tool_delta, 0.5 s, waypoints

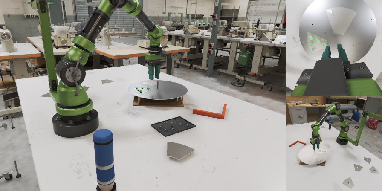R 60 289 1045, 0 100 0, 81 0 59, 28. Camera 401, 0 35 94, 100 -1 0

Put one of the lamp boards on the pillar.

R618413505501500435500
